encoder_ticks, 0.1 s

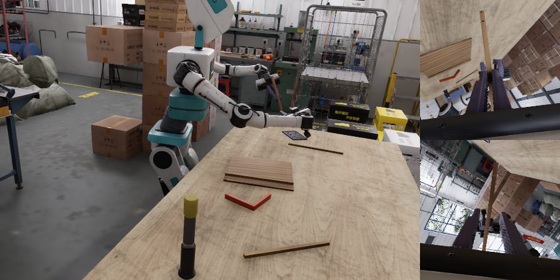R joints 60 20 -50 46 -45 86 67, 548 -11 220, -22 97 -10, -90 -24 -37, 40. L joints 56 60 -54 115 100 -41 130, 504 86 262, 38 -81 -44, 90 21 38, 10. Torso joints 341. Base. Camera 295 -1782 678, -7 94 -35, 99 10 7
2728,2275,1474,2572,1539,3024,2808,40,2688,2735,1429,3358,3191,1581,3524,10,341,0,0,2048

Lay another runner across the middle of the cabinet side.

2716,2263,1467,2608,1532,2982,2821,40,2674,2730,1438,3355,3207,1605,3515,0,341,0,0,2048
